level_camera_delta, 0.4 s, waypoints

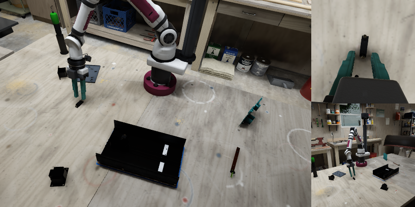R -289 632 632, -4 97 -25, -93 6 37, 28. Camera 1432, 6 72 69, 100 -8 0

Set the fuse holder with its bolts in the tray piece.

R493494482530501496500
